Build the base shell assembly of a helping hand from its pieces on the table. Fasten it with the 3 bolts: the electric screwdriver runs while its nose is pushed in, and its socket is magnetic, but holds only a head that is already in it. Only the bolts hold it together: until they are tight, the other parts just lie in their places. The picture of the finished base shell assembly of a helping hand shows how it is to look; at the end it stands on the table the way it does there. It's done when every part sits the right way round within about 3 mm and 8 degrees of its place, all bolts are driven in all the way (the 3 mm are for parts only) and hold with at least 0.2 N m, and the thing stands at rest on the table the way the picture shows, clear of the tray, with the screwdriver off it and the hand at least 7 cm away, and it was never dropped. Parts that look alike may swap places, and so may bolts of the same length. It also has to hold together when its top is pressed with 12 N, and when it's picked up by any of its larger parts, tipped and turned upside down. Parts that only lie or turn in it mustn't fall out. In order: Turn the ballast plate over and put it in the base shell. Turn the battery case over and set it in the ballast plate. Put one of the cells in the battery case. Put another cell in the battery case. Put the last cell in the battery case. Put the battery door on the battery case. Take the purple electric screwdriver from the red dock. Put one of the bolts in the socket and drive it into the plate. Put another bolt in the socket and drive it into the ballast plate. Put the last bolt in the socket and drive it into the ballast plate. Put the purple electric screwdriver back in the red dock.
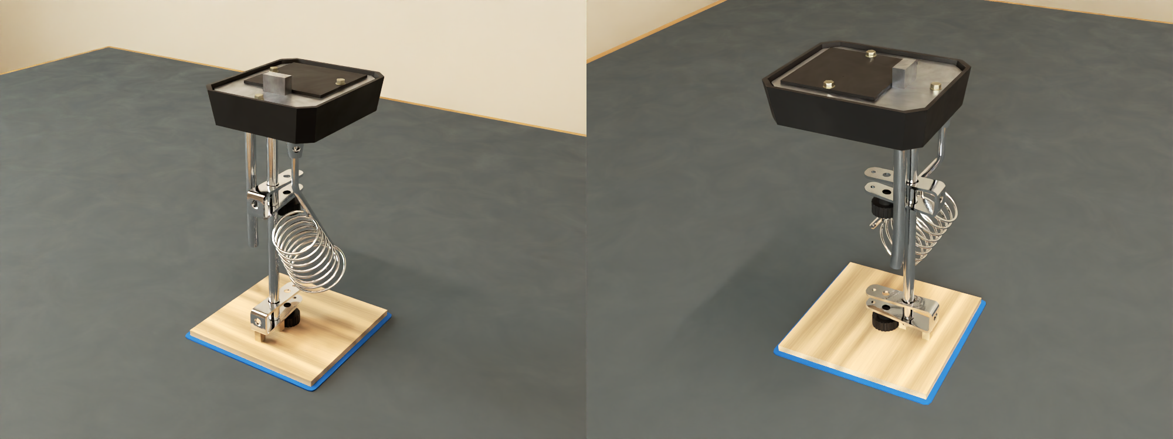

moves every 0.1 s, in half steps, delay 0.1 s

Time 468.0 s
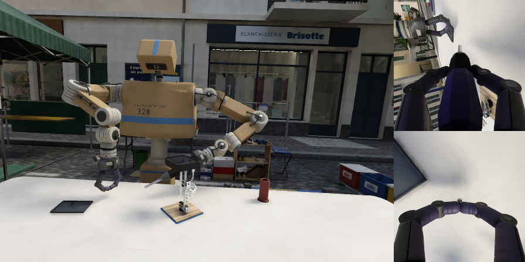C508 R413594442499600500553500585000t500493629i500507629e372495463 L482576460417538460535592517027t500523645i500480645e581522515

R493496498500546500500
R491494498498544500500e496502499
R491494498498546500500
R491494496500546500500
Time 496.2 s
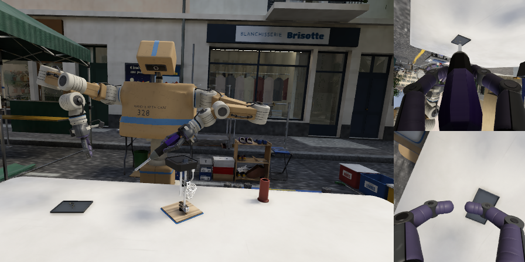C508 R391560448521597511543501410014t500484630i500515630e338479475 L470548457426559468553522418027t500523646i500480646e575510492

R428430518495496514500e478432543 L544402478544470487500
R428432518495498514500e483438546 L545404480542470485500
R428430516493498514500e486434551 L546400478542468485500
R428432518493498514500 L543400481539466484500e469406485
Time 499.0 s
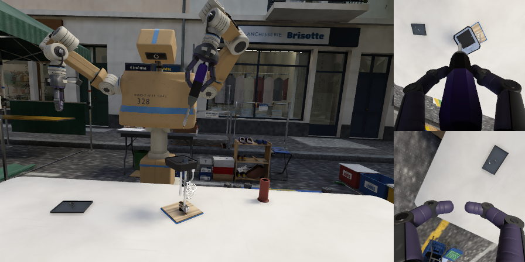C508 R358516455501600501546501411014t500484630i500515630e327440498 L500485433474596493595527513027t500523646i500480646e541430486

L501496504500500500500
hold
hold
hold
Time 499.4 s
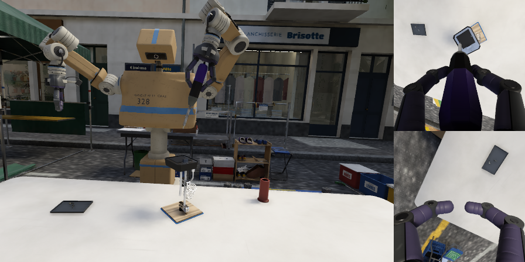C508 R358516455501600501546501411014t500484630i500515630e327440499 L500485433474596493595527513027t500523646i500480646e541430486

hold
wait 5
L501498504
L501508504
L501522506e512508497
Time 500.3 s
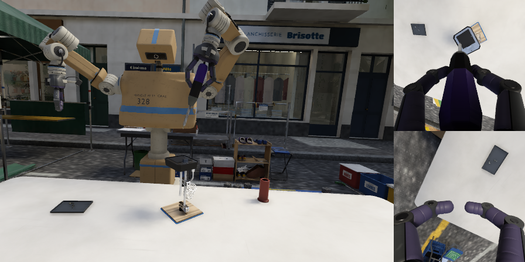C508 R358516455501600501546501411014t500484630i500515630e327440499 L500485433474596493595527513027t500523646i500480646e541430486

L501540506e520510499
L503552505e524516498
L501558506500500500500
L501558506
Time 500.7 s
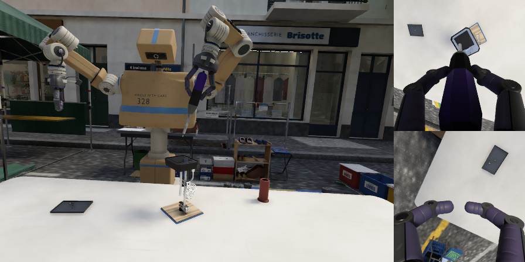C508 R358516455501600501546501411014t500484630i500515630e327440499 L500494433474596493595527513027t500523646i500480646e546432486

L501540506
L501524506
L499508504
hold
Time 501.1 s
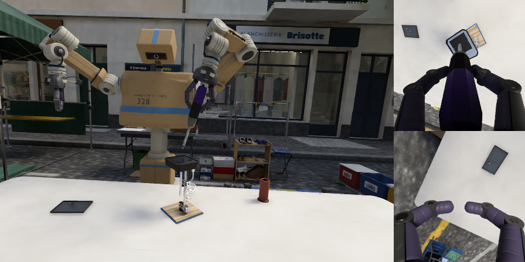C508 R358516455501600501546501411014t500484630i500515630e327440499 L500505433474596494595527513027t500523646i500480646e551438483

hold
hold
hold
hold
hold
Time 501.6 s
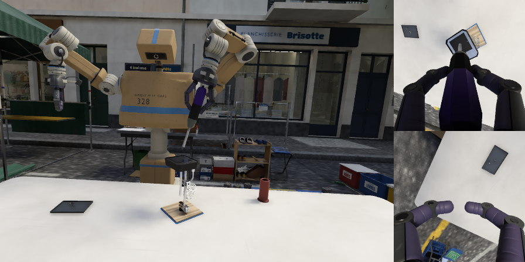C508 R358516455501600501546501411014t500484630i500515630e327440499 L500505433474596493595527513027t500523646i500480646e551438483

L501496504
hold
hold
hold
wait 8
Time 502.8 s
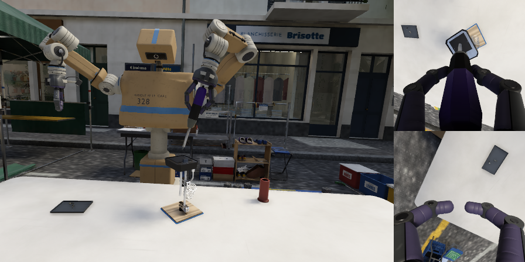C508 R358516455501600501546501411014t500484630i500515630e327440499 L500505433474596493595527513027t500523646i500480646e551438483

hold
hold
hold
hold
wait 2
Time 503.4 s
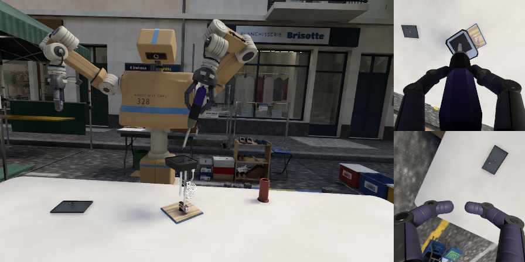C508 R358516455501600501546501411014t500484630i500515630e327440499 L500505433474596493595527513027t500523646i500480646e551438483

hold
hold
hold
hold
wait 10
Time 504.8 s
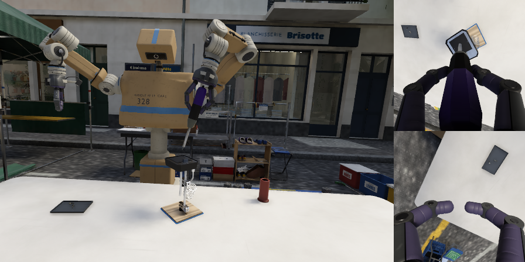C508 R358516455501600501546501411014t500484630i500515630e327440499 L500505433474596493595527513027t500523646i500480646e551438483

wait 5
L504496499
L508498490
L512502481
L517504469498498499500
L519506462496498499500
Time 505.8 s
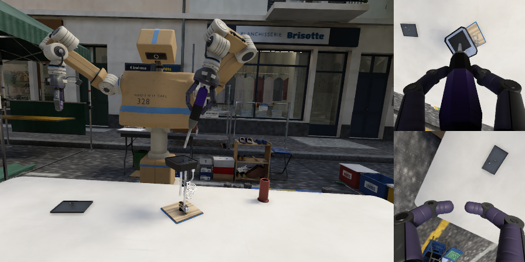C508 R358516455501600501546501411014t500484630i500515630e327440499 L502506431474596494595527513027t500523646i500480646e550439482

L521510460
L519514468496498499500
L513514480e491506490
L508512490
